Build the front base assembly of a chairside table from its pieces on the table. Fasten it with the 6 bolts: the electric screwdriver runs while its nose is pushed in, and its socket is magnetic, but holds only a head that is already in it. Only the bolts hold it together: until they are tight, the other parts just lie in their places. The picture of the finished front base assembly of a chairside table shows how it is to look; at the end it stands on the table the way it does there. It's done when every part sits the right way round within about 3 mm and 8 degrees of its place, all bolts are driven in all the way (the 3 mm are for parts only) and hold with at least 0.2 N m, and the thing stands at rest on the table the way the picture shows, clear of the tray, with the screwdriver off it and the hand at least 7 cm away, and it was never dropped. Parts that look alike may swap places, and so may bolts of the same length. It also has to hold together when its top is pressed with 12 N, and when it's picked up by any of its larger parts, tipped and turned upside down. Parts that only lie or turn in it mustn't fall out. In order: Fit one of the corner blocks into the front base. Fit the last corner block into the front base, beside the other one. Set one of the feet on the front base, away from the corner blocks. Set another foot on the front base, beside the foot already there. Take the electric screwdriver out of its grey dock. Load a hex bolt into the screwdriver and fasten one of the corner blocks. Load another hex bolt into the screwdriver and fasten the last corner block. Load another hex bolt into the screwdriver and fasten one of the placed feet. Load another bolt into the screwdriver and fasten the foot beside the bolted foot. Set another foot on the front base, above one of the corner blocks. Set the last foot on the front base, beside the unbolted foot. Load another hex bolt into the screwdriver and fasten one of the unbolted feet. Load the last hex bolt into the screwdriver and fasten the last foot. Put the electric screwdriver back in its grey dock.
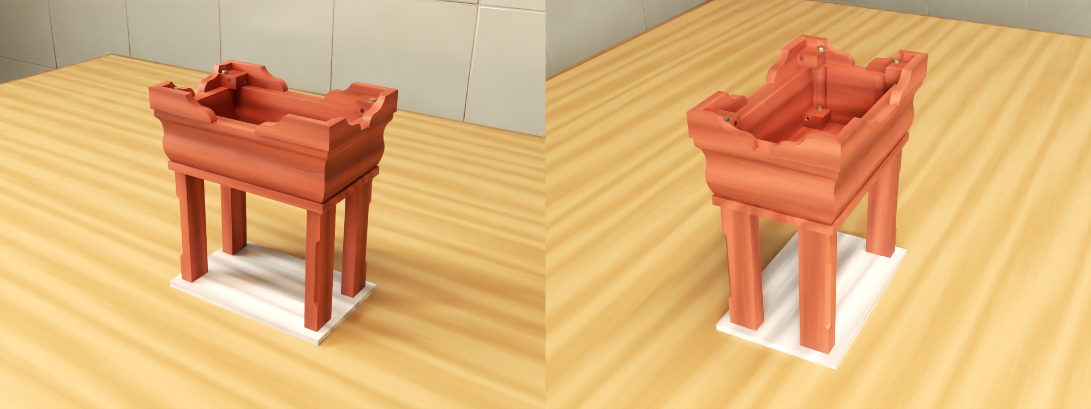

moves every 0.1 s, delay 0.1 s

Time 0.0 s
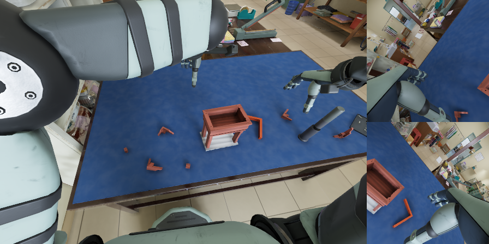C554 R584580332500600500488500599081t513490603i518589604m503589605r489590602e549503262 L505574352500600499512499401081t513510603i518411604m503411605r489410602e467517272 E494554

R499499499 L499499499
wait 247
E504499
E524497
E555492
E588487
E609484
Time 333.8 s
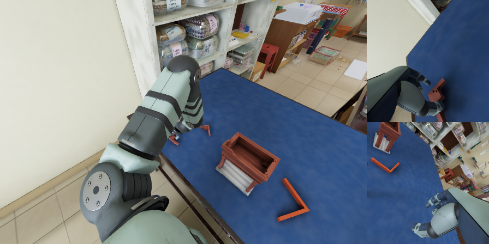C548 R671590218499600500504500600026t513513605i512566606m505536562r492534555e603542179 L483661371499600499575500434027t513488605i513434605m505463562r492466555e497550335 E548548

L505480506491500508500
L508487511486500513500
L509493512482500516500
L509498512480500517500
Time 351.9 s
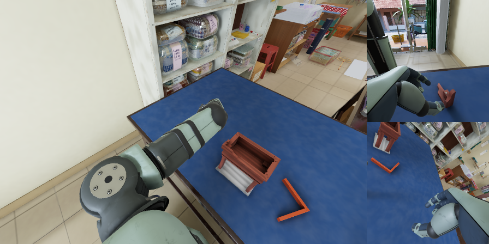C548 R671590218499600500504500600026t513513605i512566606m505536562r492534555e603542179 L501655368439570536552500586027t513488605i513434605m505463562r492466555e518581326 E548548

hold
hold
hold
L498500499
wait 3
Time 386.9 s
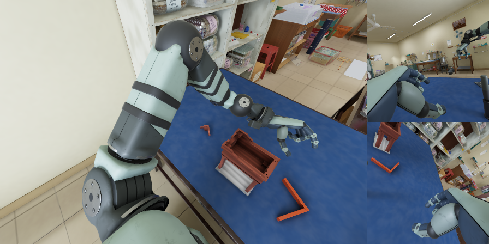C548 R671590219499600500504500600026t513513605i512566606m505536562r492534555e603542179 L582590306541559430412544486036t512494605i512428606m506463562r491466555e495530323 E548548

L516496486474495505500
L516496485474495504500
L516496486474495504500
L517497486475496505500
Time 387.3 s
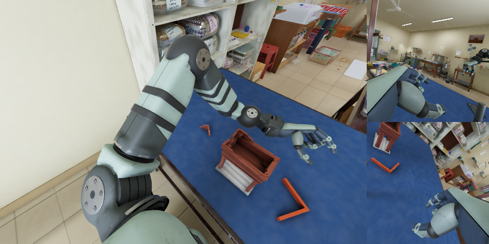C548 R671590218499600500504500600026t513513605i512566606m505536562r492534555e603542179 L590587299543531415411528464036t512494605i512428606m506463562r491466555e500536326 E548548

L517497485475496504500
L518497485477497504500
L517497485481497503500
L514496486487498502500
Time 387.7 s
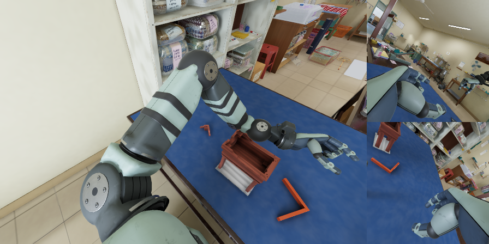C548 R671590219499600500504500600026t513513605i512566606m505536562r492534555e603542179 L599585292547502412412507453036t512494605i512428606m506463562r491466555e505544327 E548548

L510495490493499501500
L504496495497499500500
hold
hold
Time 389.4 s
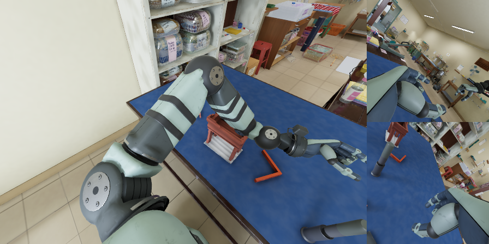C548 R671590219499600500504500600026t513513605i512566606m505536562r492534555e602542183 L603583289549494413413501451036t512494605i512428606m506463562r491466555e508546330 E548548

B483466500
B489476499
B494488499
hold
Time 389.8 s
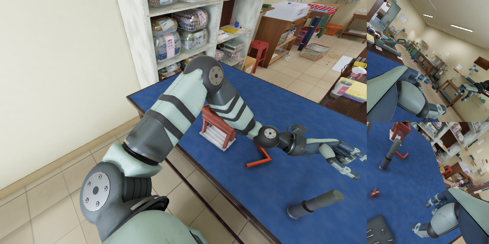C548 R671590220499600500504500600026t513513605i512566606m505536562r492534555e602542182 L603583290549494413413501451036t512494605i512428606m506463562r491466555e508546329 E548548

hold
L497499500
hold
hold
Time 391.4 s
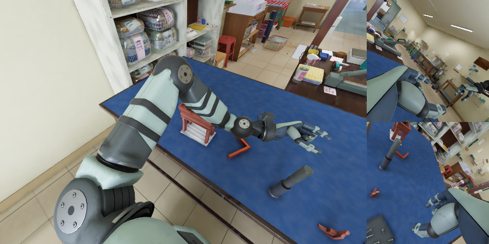C548 R669590260499600500480500598026t513513605i512566606m505536562r492534555e612542205 L586583312568493427427501432036t512494605i512428606m506463562r491466555e486546325 E534548

E354500
E354500
E365500
E387500
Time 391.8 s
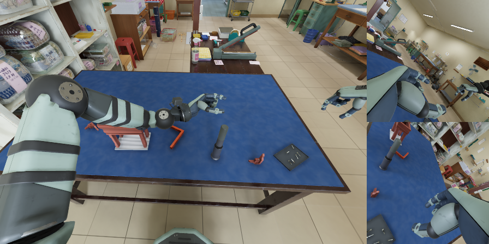C548 R620590353499600499426500568026t513513605i512566606m505536562r492534555e606542276 L522583347598493481481501402036t512494605i512428606m506463562r491466555e433546299 E498548

E418500
E452500
hold
hold
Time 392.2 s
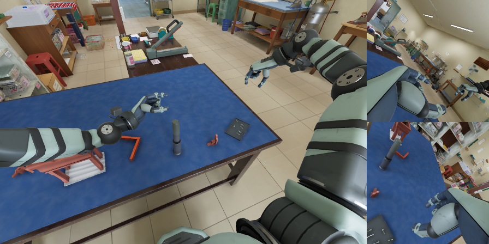C548 R571590387500600499408500539026t513513605i512566606m505536562r492534555e584542309 L481583347599493516516501401036t512494605i512428606m506463562r491466555e414546272 E478548

hold
hold
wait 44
L499502498
L498507498
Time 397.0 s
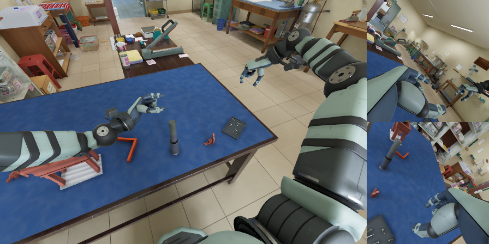C548 R568590388500600499407500537026t513513605i512566606m505536562r492534555e583542311 L479583347598493517517501402036t512494605i512428606m506463562r491466555e413546270 E477548

L497513498
L495518497
L493524496
L491530496
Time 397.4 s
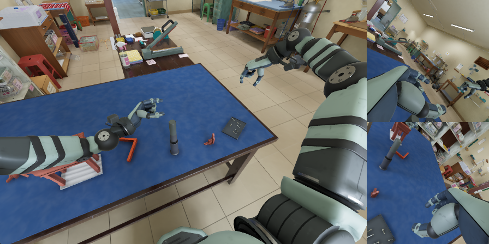C548 R568590388500600499407500537026t513513605i512566606m505536562r492534555e583542311 L478590347598493517517501402036t512494605i512428606m506463562r491466555e412550272 E477548

L491535496
L492540495
L495543496
L499543498
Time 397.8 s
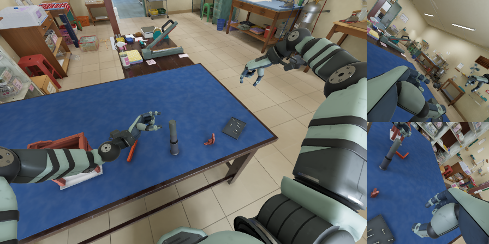C548 R568590388500600499407500537026t513513605i512566606m505536562r492534555e583542311 L474607345598493517517501402036t512494605i512428606m506463562r491466555e410563275 E477548

L505537498
L509531499
L511522500
L512513500
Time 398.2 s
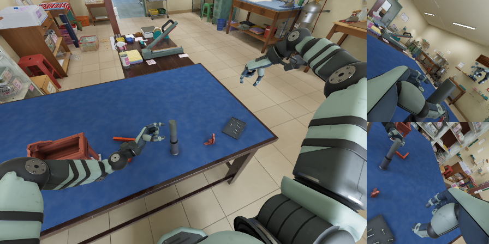C548 R568590388500600499407500537026t513513605i512566606m505536562r492534555e583542311 L477623345598493517517501401036t512494605i512428606m506463562r491466555e413579277 E477548

L508505499
L503501498
L500499499
hold
hold
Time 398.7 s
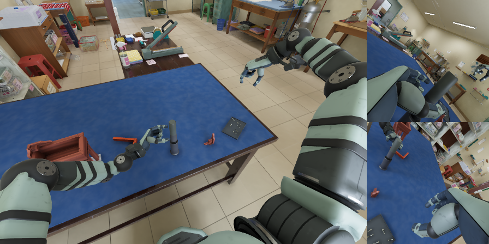C548 R568590388500600499407500537026t513513605i512566606m505536562r492534555e583542311 L480625346598493517517501402036t512494605i512428606m506463562r491466555e415583278 E477548

hold
Li500499500
Lt500504500i501495500m499500508r500501504
Lt500509500i503490500m498490527r500500520
Lt500514499i505486499m498466539r499480542
Lt500513498i504491499m499455531r498456542
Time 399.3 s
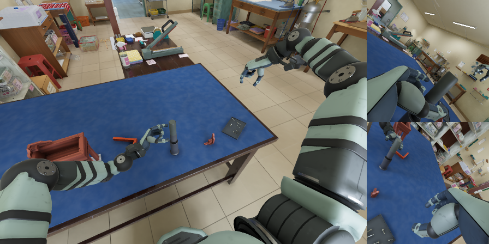C548 R568590388500600499407500537026t513513605i512566606m505536562r492534555e583542311 L480625346598493517517501402048t512500605i514420606m504460582r491468568e415583278 E477548

Li503494499m500460515r499446525
Li501497499m500477503r500466506
Lt500501500m500489500r500485498
Lr500493498
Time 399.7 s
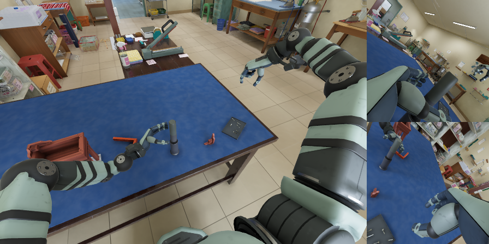C548 R568590388500600499407500537026t513513605i512566606m505536562r492534555e583542311 L480625346598493517517501402081t512510603i518412605m503414606r490416603e415583278 E477548

hold
hold
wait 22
L502499500t500492501i500504501m500504500r500504500
L507497504t500489501i500507501m500507500r500507500
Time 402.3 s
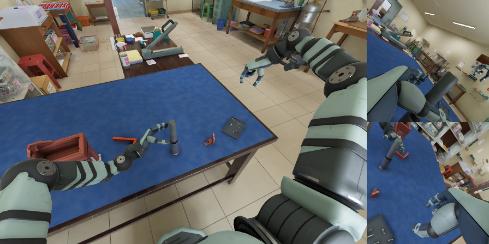C548 R568590388500600499407500537026t513513605i512566606m505536562r492534555e583542311 L480625346598493517517501402081t512510603i518412605m503411605r490410602e415583278 E477548

L513496506t500487501i500509500m500510500r500510500
L520497506t500494500i500506499m500510500r500510500
L523497505t500495500i500504498m500506500r500505500
L522498503t500496500i500500499m500505500r500505500
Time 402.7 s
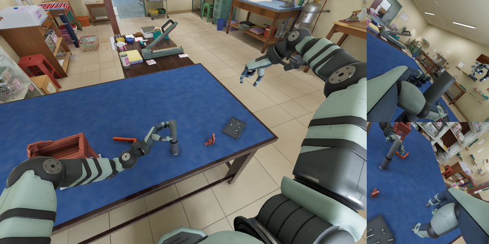C548 R568590388500600499407500537026t513513605i512566606m505536562r492534555e583542311 L486624349598493517517501401063t512498604i518424606m503421605r490421602e419583280 E477548

L519498502t500497500i500502500m500504500r500504500
L517498501t500495500m500501500
L514498501t501489500i500507500m500502500
L511499501t501483499i500510500m500504500
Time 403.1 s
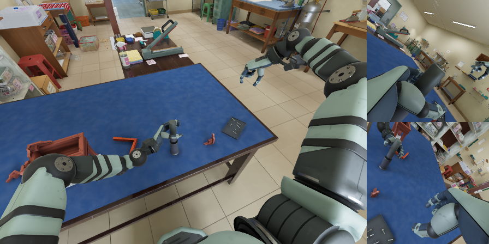C548 R568590388500600499407500537026t513513605i512566606m505536562r492534555e583542311 L495624350598493517517501401055t512494604i517426605m503426605r490426602e424584282 E477548

L508499501t500504500i500500499m500501500
L506498500i500496500
L504498499i500495500m500499500
hold
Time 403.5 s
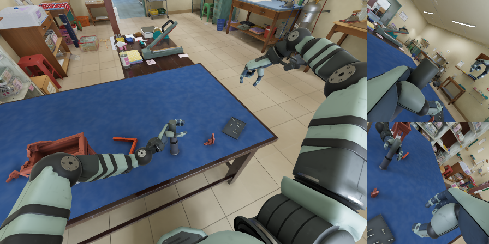C548 R568590388500600499407500537026t513513605i512566606m505536562r492534555e583542311 L499623351598493517517501401049t513490605i518429605m504428605r490426602e426584283 E477548

hold
hold
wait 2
Lt500499500i500503500
Lt504490500i500518494m500510497r500504500
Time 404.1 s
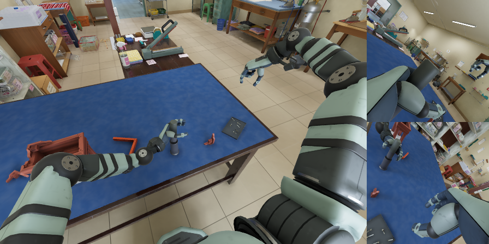C548 R568590388500600499407500537026t513513605i512566606m505536562r492534555e583542311 L499623352598493517517501402054t512494604i518428605m504427605r490426602e427584283 E477548

Lt510475496i500537476m501527486r500521494
Lt513464490i500533456m501536465r501541471
Lt511465486i500515458m501527458r502535456
Lt505475485i500501476m500512469r501517459
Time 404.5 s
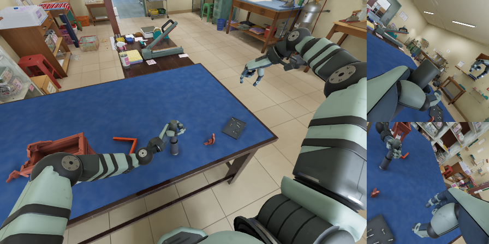C548 R568590388500600499407500537026t513513605i512566606m505536562r492534555e583542311 L499623352598493517517501402000t524465599i518467571m504461580r491460584e427584283 E477548

Lt502486490i500499490m500502483r501503476
Lt501495494i500499490m500500489r500500487
Lt503496495i500498489m500499489r500498487
Lt502493495i500497489m500498489r500497486
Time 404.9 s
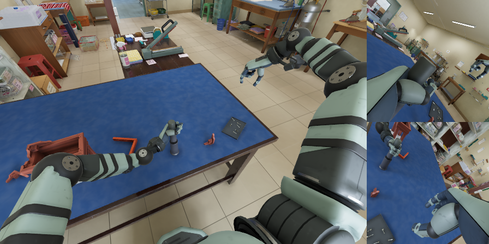C548 R568590388500600499407500537026t513513605i512566606m505536562r492534555e582542310 L499623352598493517517502402000t527450589i517468563m504468563r492470561e427584283 E477548

Lt501494495i500496488m500497488r500497486
L500496497m500497487r500496485
L501492497t501494496i500495487m500496488r500495484
L501486497i500494487m500495488r500493486
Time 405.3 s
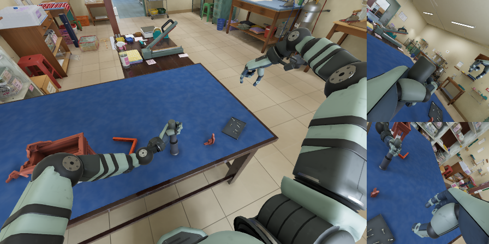C548 R568590388500600499407500537026t513513605i512566606m505536562r492534555e583542310 L500623351598493517517502401000t528449586i517468562m505469562r492472558e427584283 E477548

L500482497t501493496i500493486m500494487r499492486
L500477497r499491485
L500474497t500493496i500494486m500494486
L500470498t500492496m500493486
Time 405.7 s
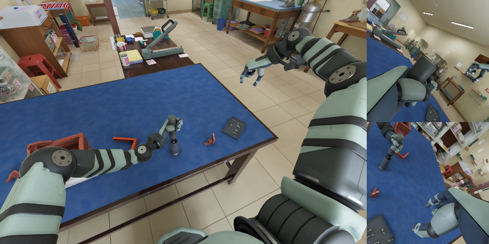C548 R568590388500600499407500537026t513513605i512566606m505536562r492534555e583542310 L500615351598493517517502401000t529448586i517468562m504468561r492473557e426578283 E477548

L500468498i500494485m500493485
L500467498t500491495r500490485
L500468498
L500474498t499490494m500493485r500490484
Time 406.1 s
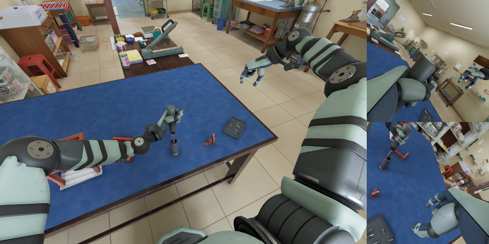C548 R568590388500600499407500537026t513513605i512566606m505536562r492534555e583542310 L500601351598493517517502401000t529447587i516468561m504469561r492473557e424566282 E477548

L500482498i500494485
L499490499m500493484
L499497499t499490493i500494484r499490485
hold
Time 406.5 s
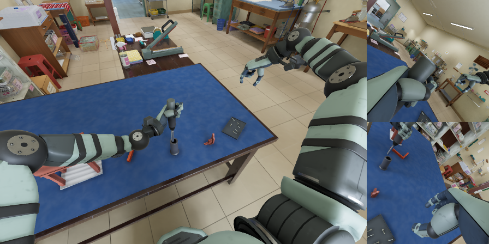C548 R568590388500600499407500537026t513513605i512566606m505536562r492534555e583542311 L500595351598493517517501402000t529447587i516469561m504469560r493474556e423559280 E477548

Lt499489492i501494484m500493484
Lr499490485
Lm501493483
Lt499489492i501494483
hold
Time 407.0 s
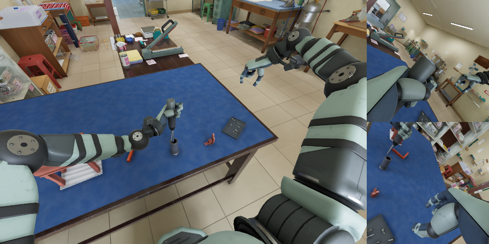C548 R568590388500600499407500537026t513513605i512566606m505536562r492534555e583542310 L500595351598493517517501402000t529446586i517469561m505470560r492474555e423559280 E477548

hold
Lt498488492i500494483
hold
hold
hold
Lt499489491
hold
Lm500492483
Li501494482
Lr500490485
hold
Lt499490493
hold
hold
hold
Lt498490494
Li500494482
hold
hold
Lr499489486
Lt499490493
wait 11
Li501494481
Lm500492482
hold
hold
Lt499490494i501494482m500492483
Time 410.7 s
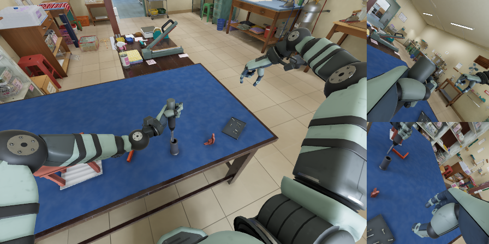C548 R568590388500600499407500537026t513513605i512566606m505536562r492534555e583542310 L500595351598493517517501402000t529446586i517470560m504470559r492474555e423559280 E477548

hold
Lr499489487
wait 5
Lt498491493m501492484
hold
hold
hold
Lt498491494
hold
Lr500489488
Lm500492485
hold
hold
Lr499489488
hold
hold
hold
Lt497491494
hold
hold
